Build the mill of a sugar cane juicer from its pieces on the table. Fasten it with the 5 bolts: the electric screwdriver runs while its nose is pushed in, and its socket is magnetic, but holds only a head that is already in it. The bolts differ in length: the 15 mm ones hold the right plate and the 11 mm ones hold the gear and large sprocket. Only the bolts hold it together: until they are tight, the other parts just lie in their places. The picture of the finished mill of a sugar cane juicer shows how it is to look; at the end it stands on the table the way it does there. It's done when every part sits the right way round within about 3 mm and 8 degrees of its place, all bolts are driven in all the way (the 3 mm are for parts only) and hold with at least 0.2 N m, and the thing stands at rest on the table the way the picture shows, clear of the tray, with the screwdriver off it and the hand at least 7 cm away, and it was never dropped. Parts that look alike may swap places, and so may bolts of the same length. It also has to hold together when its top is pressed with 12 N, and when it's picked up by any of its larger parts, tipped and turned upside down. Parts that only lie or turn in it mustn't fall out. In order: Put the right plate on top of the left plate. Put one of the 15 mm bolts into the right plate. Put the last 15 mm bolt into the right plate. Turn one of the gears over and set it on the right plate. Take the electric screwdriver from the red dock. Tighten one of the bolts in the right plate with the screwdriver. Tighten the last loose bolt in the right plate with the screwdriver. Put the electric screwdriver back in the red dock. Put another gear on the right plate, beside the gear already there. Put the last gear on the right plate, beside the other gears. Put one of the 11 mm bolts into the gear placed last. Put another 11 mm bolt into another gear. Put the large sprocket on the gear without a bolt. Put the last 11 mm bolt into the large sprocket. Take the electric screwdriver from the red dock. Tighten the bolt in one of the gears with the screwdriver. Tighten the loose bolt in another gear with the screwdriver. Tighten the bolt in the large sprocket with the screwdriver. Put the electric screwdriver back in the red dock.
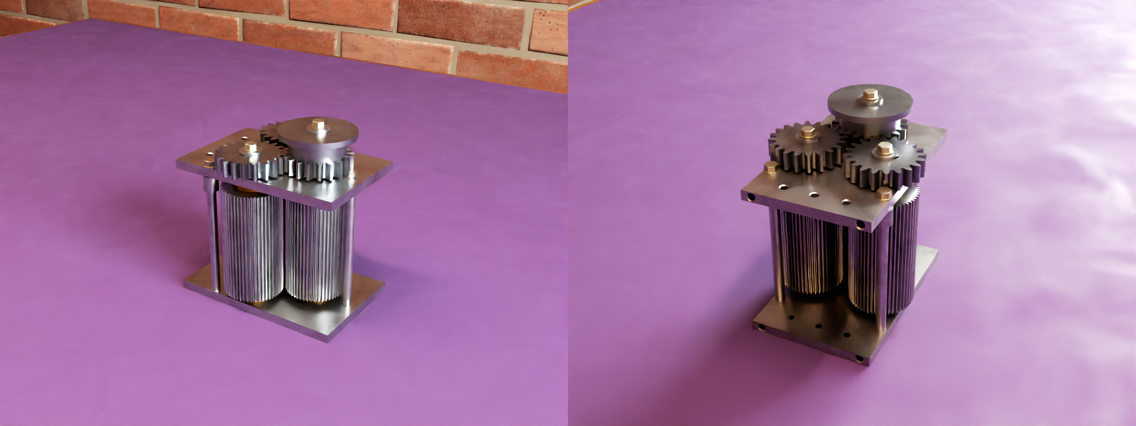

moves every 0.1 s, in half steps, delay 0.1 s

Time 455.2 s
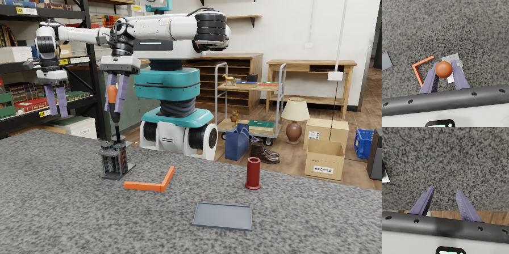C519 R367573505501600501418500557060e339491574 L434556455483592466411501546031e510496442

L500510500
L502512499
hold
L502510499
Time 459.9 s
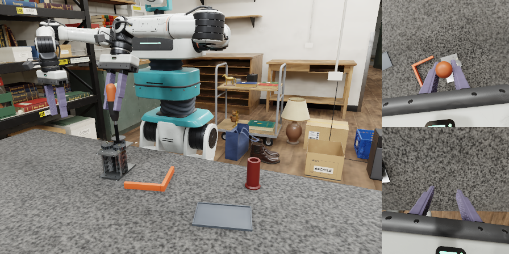C519 R367573505501600501418500557060e339491574 L432554456483593466411501546031e509495443

L453490517
L462500513
L475506508
L488506503
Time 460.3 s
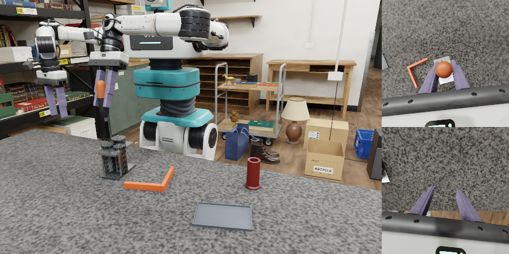C519 R366573505501600501418500557060e339490573 L424553459484593466411501546031e500493445

hold
hold
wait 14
L500500500
L500504500
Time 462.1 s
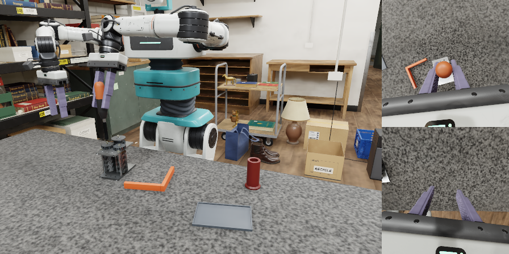C519 R367573505501600501418500557060e339490574 L423553459483592466411501546031e499494445

L500508500
L500510500
L500508500
hold
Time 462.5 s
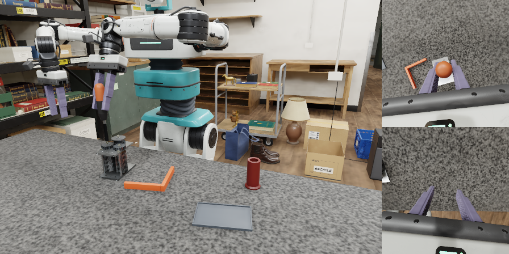C519 R367573505501600501418500557060e339490574 L423555459483592466411501546031e499495445

L500500500
L503500501
hold
L501500504
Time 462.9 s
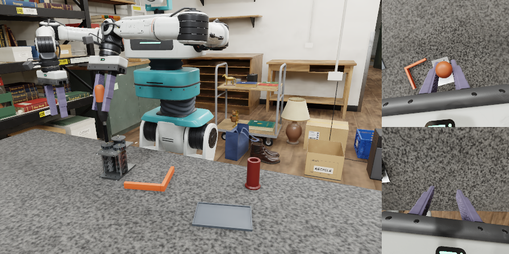C519 R367573505501600501418500557060e339490574 L423556459483592466411501546031e499495445

L499502503
L496502501
hold
L500506500
